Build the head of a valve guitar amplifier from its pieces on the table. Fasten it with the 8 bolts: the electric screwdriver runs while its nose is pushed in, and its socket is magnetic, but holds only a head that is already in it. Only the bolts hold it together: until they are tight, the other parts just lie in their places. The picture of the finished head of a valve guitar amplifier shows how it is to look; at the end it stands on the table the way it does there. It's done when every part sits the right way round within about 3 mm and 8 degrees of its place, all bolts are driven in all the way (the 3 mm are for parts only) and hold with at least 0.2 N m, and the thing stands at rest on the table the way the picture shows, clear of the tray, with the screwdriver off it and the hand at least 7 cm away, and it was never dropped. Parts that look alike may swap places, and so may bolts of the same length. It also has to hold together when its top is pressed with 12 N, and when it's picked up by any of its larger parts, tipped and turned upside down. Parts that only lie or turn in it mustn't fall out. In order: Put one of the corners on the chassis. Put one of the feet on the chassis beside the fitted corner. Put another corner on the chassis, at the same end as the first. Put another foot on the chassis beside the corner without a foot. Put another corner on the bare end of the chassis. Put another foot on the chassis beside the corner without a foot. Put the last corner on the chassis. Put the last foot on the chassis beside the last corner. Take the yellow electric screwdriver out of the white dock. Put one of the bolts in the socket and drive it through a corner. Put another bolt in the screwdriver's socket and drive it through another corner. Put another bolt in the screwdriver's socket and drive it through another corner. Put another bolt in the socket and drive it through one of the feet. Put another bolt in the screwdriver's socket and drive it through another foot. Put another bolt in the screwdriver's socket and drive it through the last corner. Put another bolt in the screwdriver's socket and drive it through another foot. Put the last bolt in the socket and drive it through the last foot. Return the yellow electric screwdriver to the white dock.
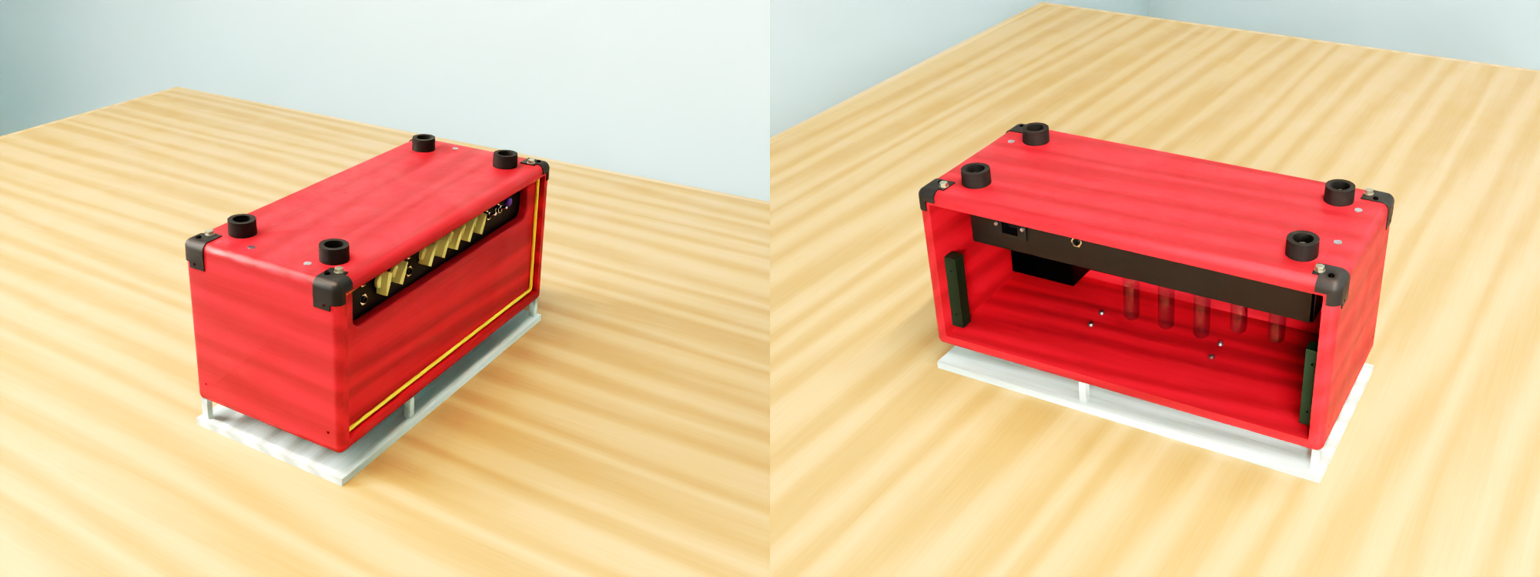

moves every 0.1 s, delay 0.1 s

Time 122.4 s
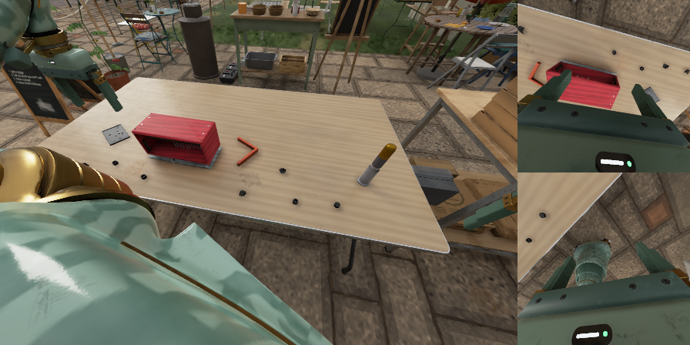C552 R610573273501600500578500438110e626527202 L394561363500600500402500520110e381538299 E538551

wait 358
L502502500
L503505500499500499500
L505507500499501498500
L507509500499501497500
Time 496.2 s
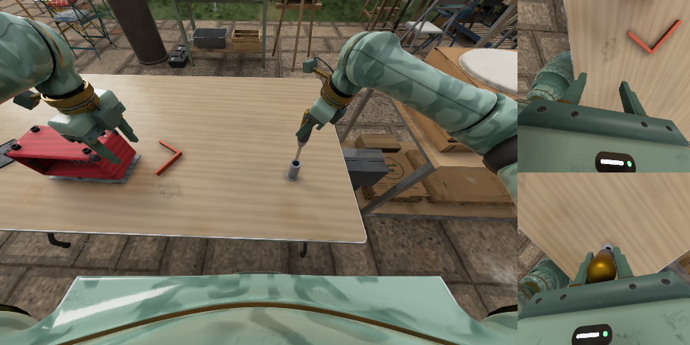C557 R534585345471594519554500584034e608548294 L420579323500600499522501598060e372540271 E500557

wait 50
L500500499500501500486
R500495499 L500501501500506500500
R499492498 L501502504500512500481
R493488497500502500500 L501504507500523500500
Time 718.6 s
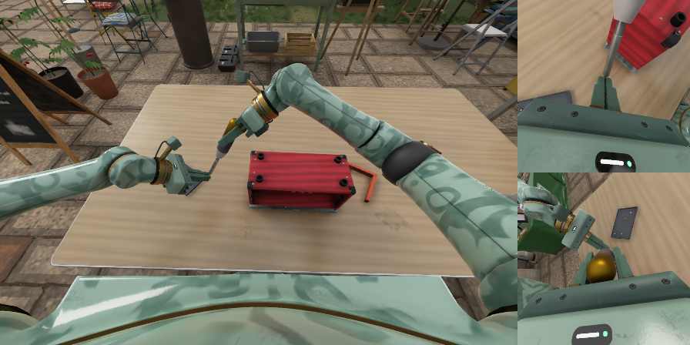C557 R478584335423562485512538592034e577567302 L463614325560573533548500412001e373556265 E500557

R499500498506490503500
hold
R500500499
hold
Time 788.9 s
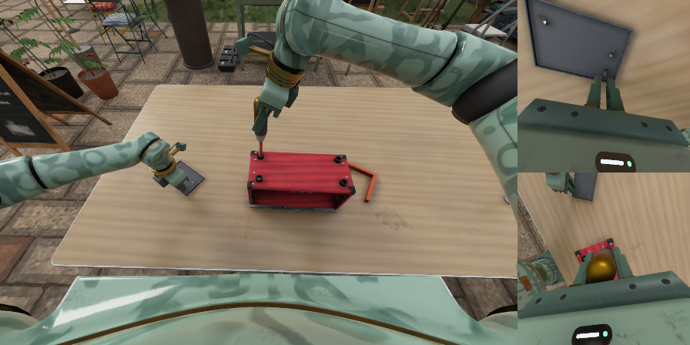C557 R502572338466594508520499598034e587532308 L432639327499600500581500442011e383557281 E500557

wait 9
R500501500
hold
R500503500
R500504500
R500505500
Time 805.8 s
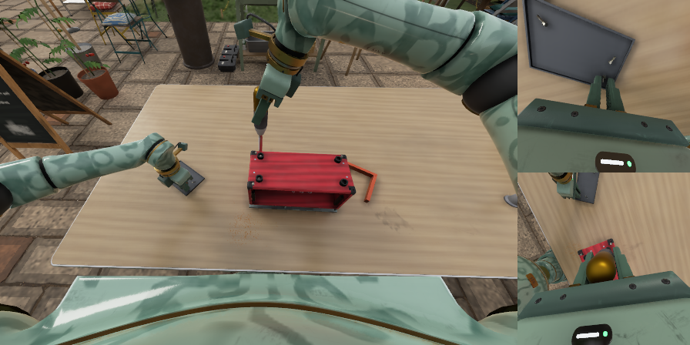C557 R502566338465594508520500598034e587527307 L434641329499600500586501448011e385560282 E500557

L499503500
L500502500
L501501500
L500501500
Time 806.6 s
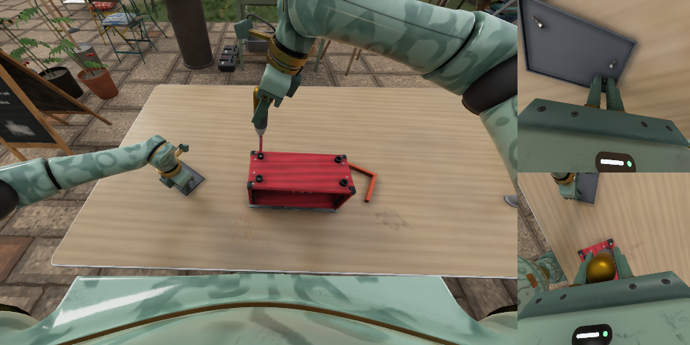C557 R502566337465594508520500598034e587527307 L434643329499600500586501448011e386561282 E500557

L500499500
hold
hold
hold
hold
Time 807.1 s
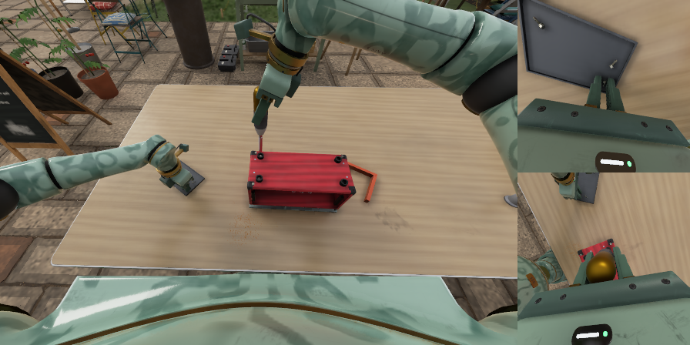C557 R502566337465594508520500598034e587527307 L434643329499600500586501448011e386561282 E500557

L500500499
L500500499500500500497
hold
L500499499500499500500
hold
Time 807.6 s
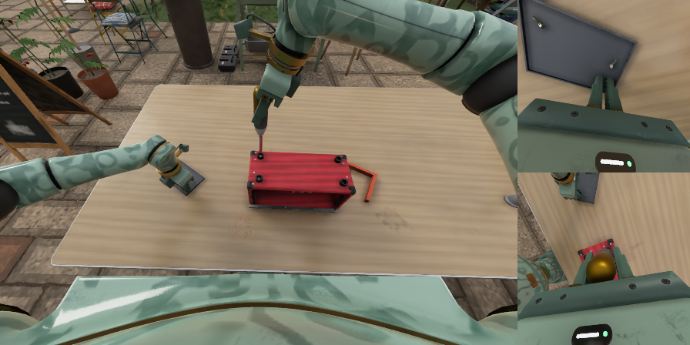C557 R502566338465594508520500598034e587527307 L434643329499600500586501448007e386561282 E500557

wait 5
L501498499
L501495500
L501494501
L501494503
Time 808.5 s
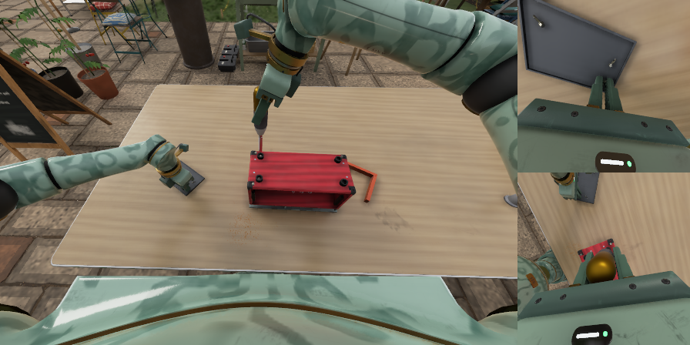C557 R502566337465594508520500598034e587527307 L434642329499600500586501449007e386560282 E500557

L501496506
L502499508
L502503505
L501505501
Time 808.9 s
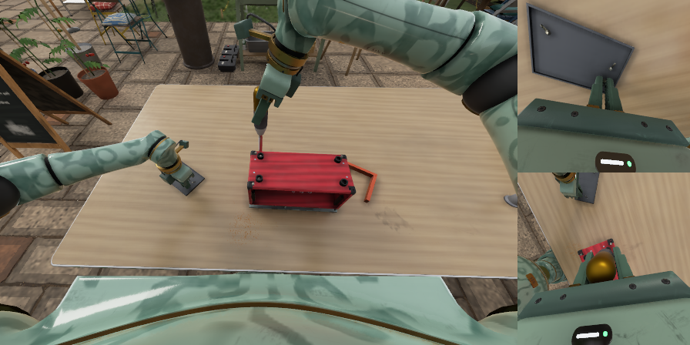C557 R502566338465594508520500598034e587527307 L435641332500600500586501449007e387560284 E500557

L500505499
L500503499
L500501500
L500500500500500499504
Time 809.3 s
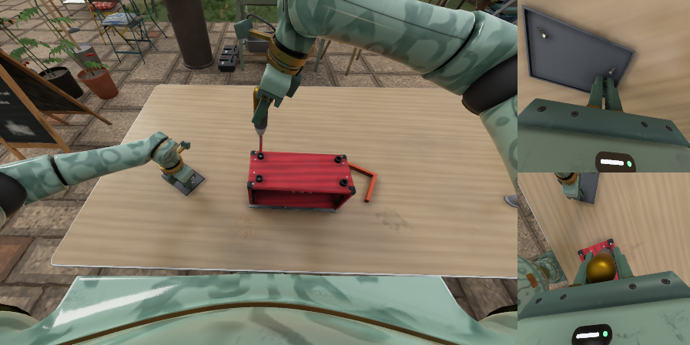C557 R502566337465594508520500598034e587527307 L435643332499600500586501449007e388561284 E500557

hold
L500499499500500500500
hold
hold
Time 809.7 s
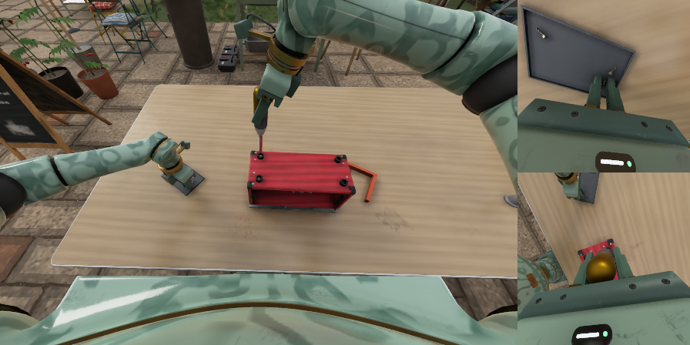C557 R502566338465594508520500598034e587527307 L435643332500600500586500449011e387561284 E500557

L500498499
L499497498
L498495497
L497495496
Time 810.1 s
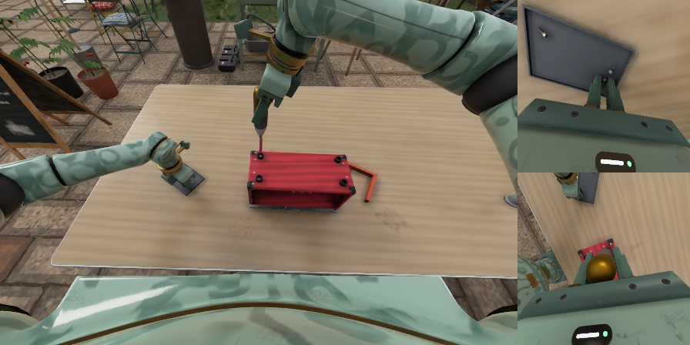C557 R502566337465594508520500598034e587527307 L435643332500600500586500449011e387561284 E500557

L498496495
L498497495
hold
hold
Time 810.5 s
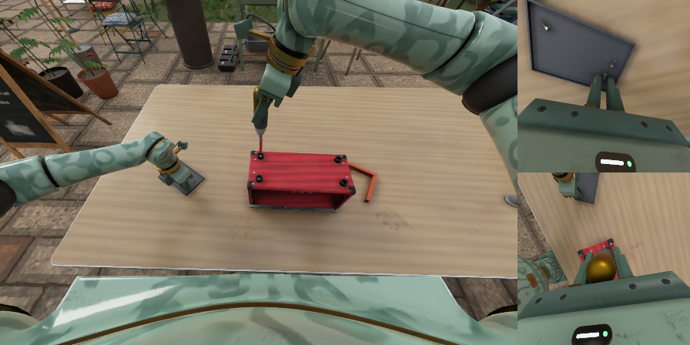C557 R502566338465594508520500598034e587527307 L433641330500600500586500449011e385560282 E500557

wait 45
L500501500500499500500
L501504500500497500500
L501504499500497500500
L500503499500498500500
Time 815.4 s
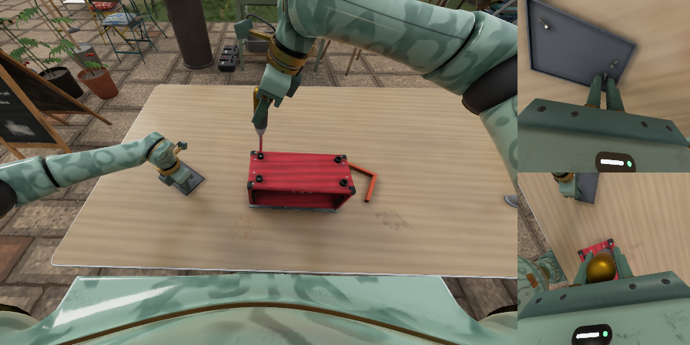C557 R502566338465594508520500598034e587527307 L434642330500600500587500451011e386560282 E500557

hold
L500502499
hold
L501502500
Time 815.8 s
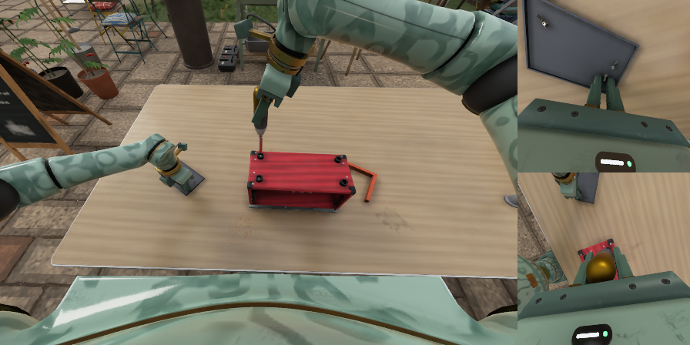C557 R502566337465594508520500598034e587527307 L434643330500600500588500452011e386561282 E500557

hold
L500499499
hold
L500500500
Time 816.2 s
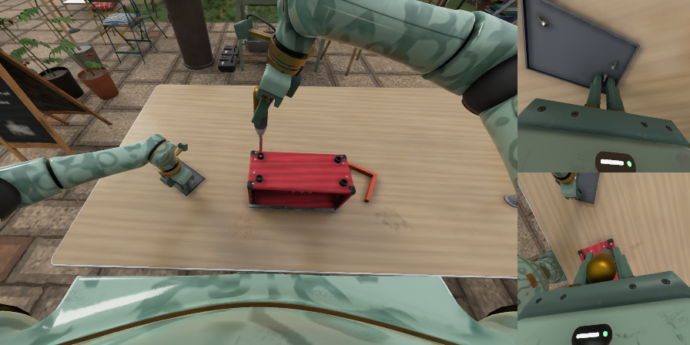C557 R502566338465594508520500598034e587527307 L434643330500600500588500452011e386561282 E500557

hold
hold
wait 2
L501499500
L501499500500500500489
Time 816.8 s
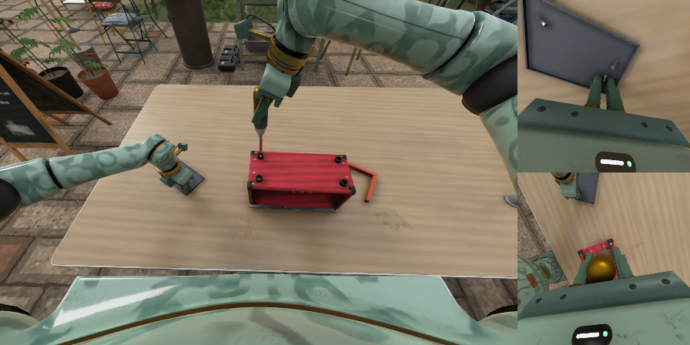C557 R502566338465594508520500598034e587527307 L434643330500600500588500452011e386561282 E500557

hold
hold
hold
hold
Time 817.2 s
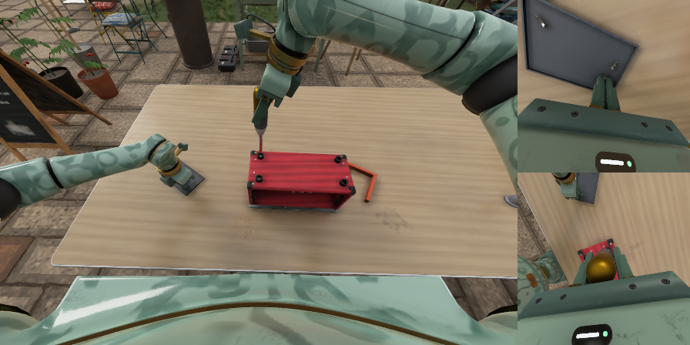C557 R502566337465594508520500598034e587527307 L434643330500600500588500452001e386561283 E500557

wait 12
R500498499 L500498499
R500495499 L500495499
R499492500499503501500 L502491500502501499500
R496491500497508503500 L506486500504504497500
R492493500493515505500 L511482499507507493500
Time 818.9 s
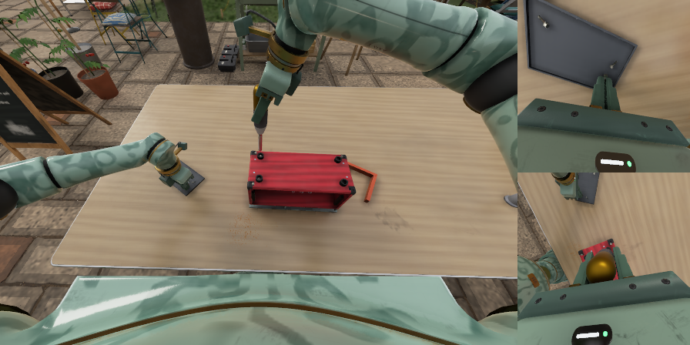C557 R501564338465593507522500598034e587526307 L434641330500600501588500452001e385560282 E500557

R488497501490522508500 L517479497510510489500
R484503501486528510500 L523477495513513486500
R482510501483533512500 L529474495516516484500
R481515501482535512500 L532472495518517483500
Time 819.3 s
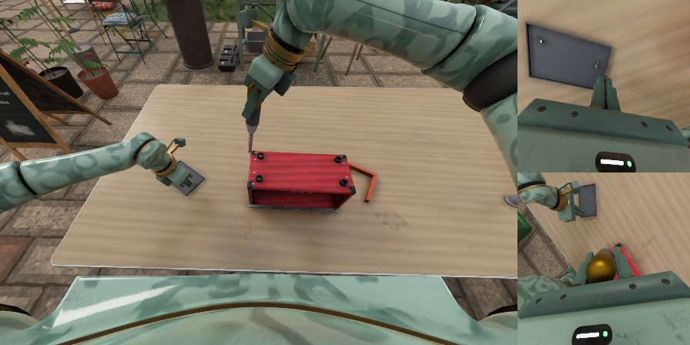C557 R496564338457590506549518585034e586526308 L441633329516598514579496439001e380558276 E500557

R481518500482533512500 L534471495518517482500
R482520499482529512500 L532472494517517482500
R485520499485523510500 L528475494515515484500
R487519498490516507500 L523479495513512487500
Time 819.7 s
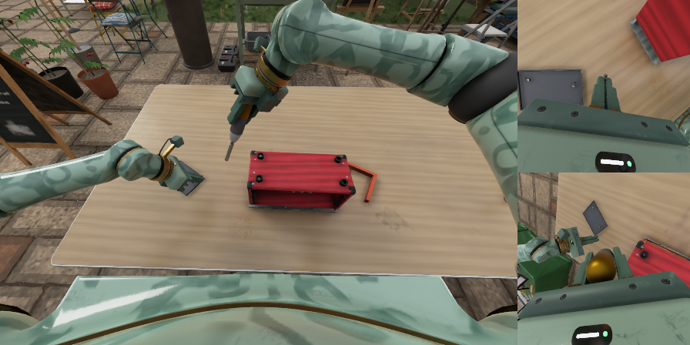C557 R488571339444583506576547545034e585532308 L455621327545584530561496420001e374556268 E500557

R489516496494509504500 L517485495509509491500
R491513496 L510491496505506495500
R495509497499501500500
R498505498 L501499499501500499500
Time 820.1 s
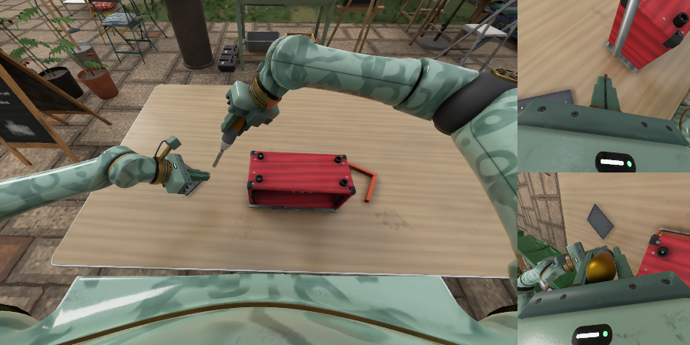C557 R483579338440580507578556527034e584538308 L462614325560573533549500413001e373556265 E500557

hold
hold
hold
hold
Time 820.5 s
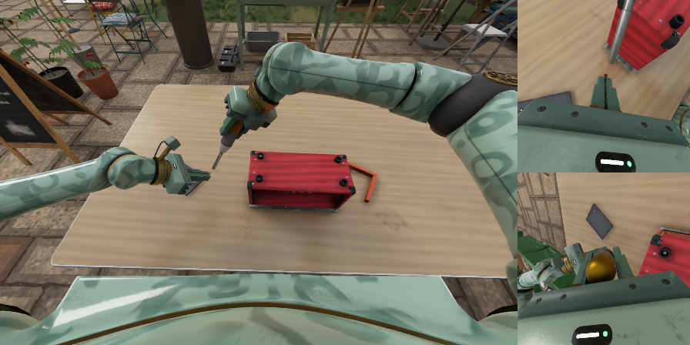C557 R482580338440580507578556527034e583538308 L462614325561572534548500413001e373556264 E500557

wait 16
R500499499
R499500499
R497502499
R497503499
R497502498500500501500
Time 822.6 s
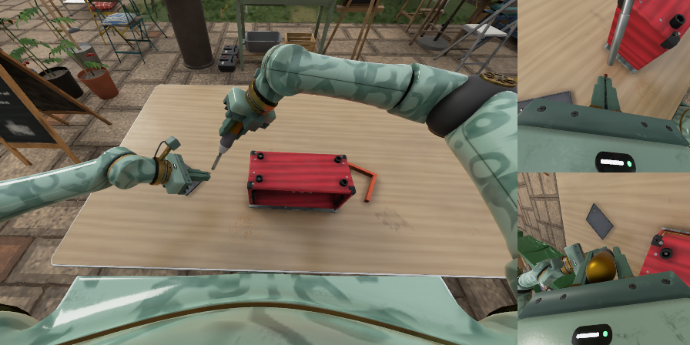C557 R481581338440580507578556527034e582539309 L462614325561572534549500413001e373556264 E500557

R497502498
R497502498
R497503497
R497503497 L500499499
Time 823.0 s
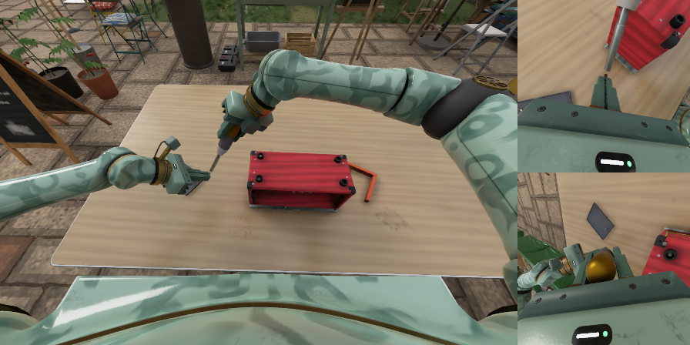C557 R480583337440580507578557527034e582540309 L462614325561572534549500413001e373556264 E500557

R498502498
R498502499 L500499500
R498502498 L500499500
R499501498
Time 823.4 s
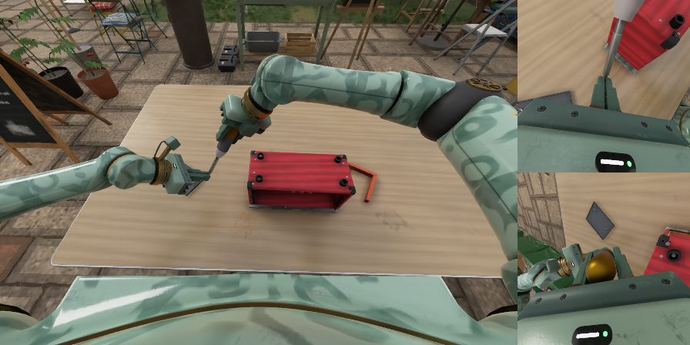C557 R479585337440580507578557527034e581541309 L462614325561572534549500413001e373556264 E500557

R499501498
R498502498
R501498499 L500498499
hold
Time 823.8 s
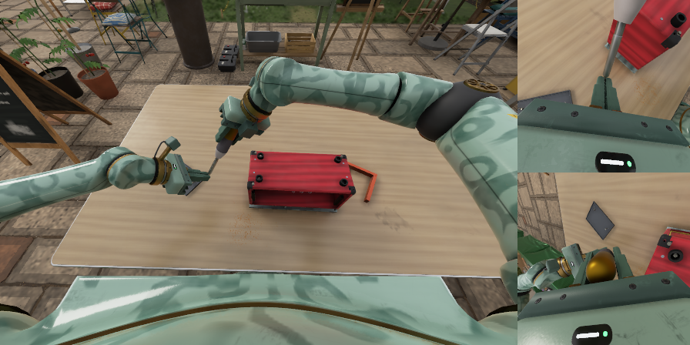C557 R478585337440580507578557527034e580541309 L462614325560573534549500413001e373556264 E500557

L500499500500500500500
hold
hold
hold
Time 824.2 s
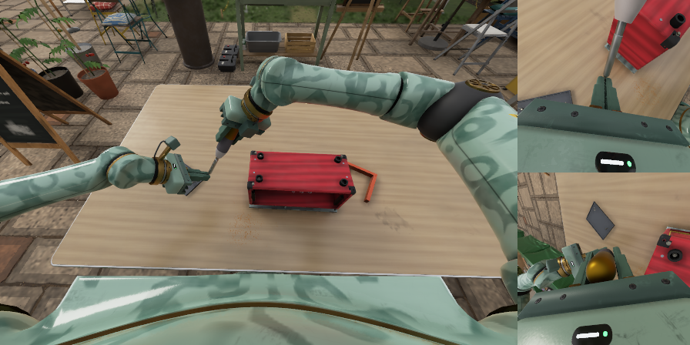C557 R479585337440579507578557527034e581541309 L462614325560572533548500413001e373556264 E500557

R500499499
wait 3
R501500499
hold
R500500501500500499500
R499499501
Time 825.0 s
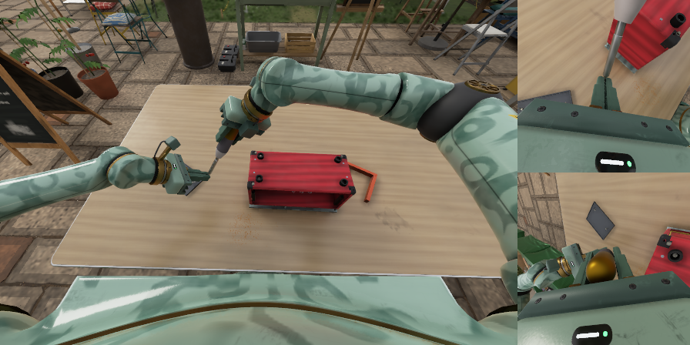C557 R479585337439579507578557527034e581542309 L462614325560572533548500413001e373556264 E500557

R498499500
R498498498
R499498497 L501498499
R501499497
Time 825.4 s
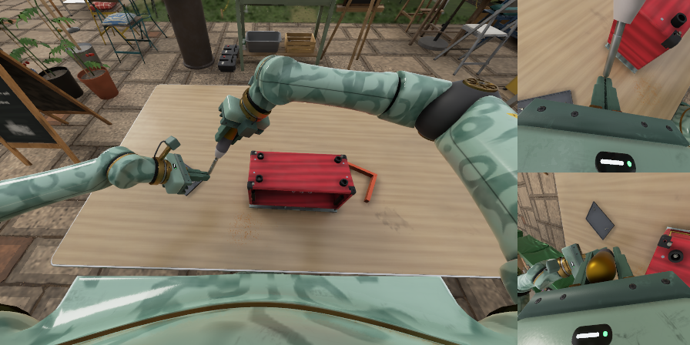C557 R478585337440580507578556527034e580541309 L462614325560573534549500413001e373556264 E500557

R502500497
R501501498501496501500
R500500500504491503500
R500500500507487504500
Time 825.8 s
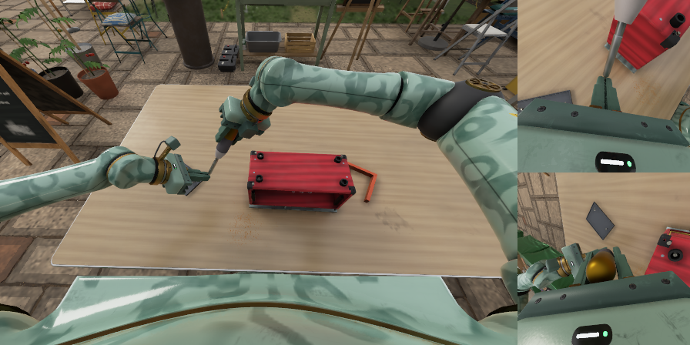C557 R478585336439579507577556529034e581541309 L462614325560573533548500412001e373556264 E500557

R499499500508486504500
R499499499509486504500
R498499498509486505500
R498499498509486505500
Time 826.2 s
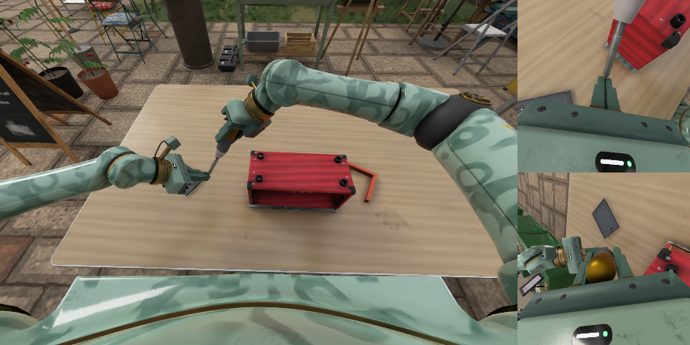C557 R478585336433574504566557550034e582546308 L462614325560573533549500413001e373556264 E500557

R499498498508486504500
R499498498508486504500
R500499497509486505500
R500500498509486505500
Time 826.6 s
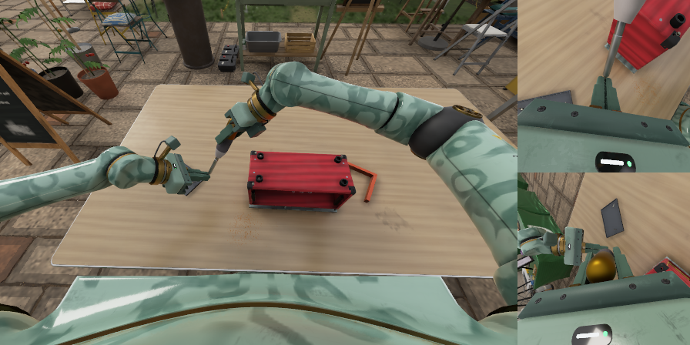C557 R478584336428570498550553569034e583551306 L462614325560573533548500413001e373556264 E500557

R500500499508486505500
R500499499508486504500
R499499498509486504500
R499499498509486504500
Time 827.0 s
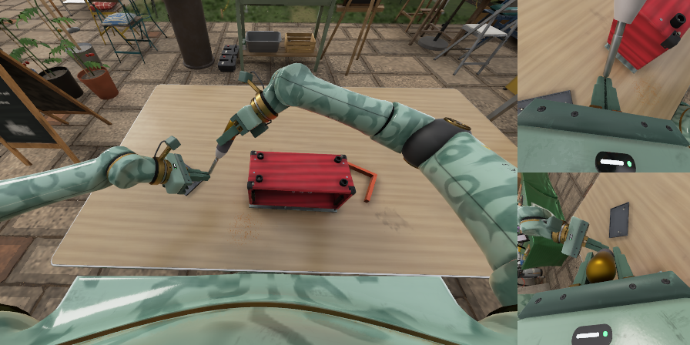C557 R478584335424565492530546584034e582556305 L462614325560573533549500413001e373556264 E500557

R500499498508486504500
R500499498508486505500
R500499498509486505500
R500499498507489503500
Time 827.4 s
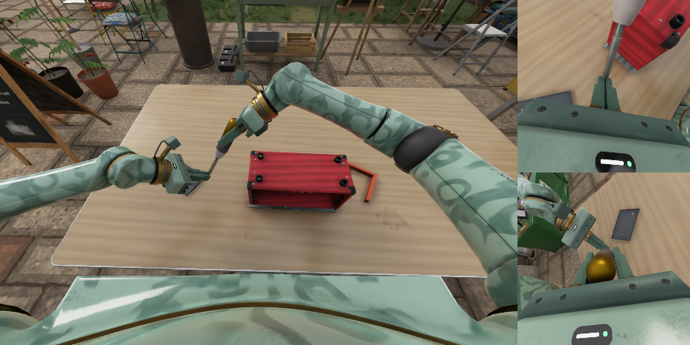C557 R478584335422561483508536593034e580560304 L462614325560572534549500413001e373556264 E500557

hold
R500500499
hold
hold
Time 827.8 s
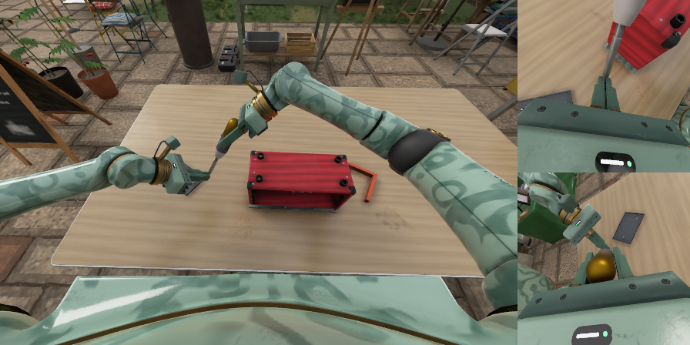C557 R477584335422560480498530595034e578561304 L462614325560572533549500413001e373556264 E500557

hold
hold
Re495511496
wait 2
R500499499500499500500
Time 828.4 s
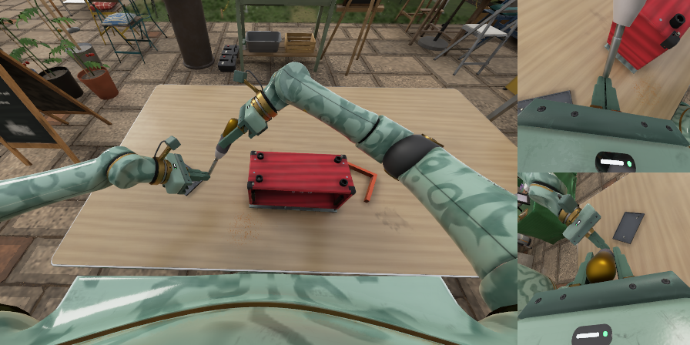C557 R477584335422560480498530595034e577564303 L462614325560572533548500413000e373556264 E500557

hold
hold
R501499499500500500500
hold
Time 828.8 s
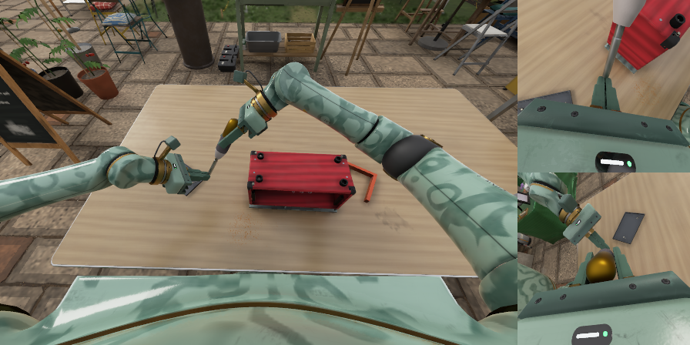C557 R477584334422560479498530595034e577564303 L462614325560572533548500413000e373556264 E500557

hold
hold
hold
L500500499500500500514
L500500499500500500507
